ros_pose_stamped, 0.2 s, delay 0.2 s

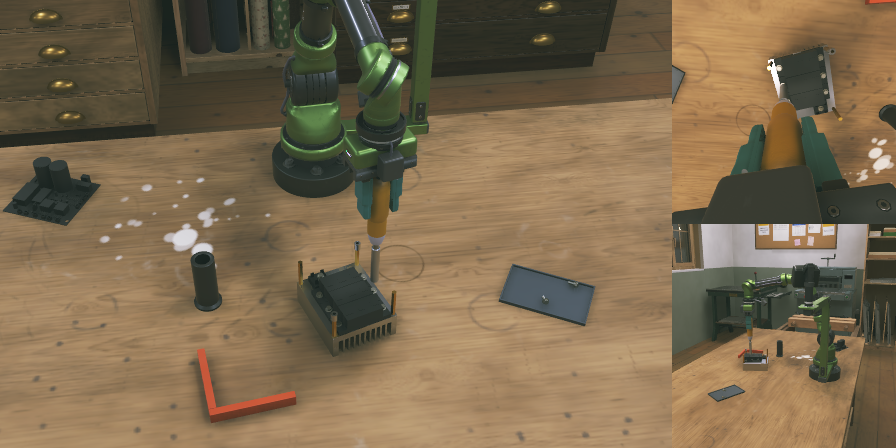R 417 52 256, 0 1 -100, 26 -97 -1, 34. Camera 1372 -139 1070, -74 10 -66, 13 99 0
pose: {position: {x: 0.4173, y: 0.0515, z: 0.2558}, orientation: {x: -0.992, y: -0.130, z: 0.002, w: 0.003}}
gripper: {position: 0.0342}

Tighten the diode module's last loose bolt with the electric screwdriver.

pose: {position: {x: 0.4125, y: 0.0504, z: 0.2505}, orientation: {x: -0.991, y: -0.130, z: 0.001, w: 0.003}}
gripper: {position: 0.0000}
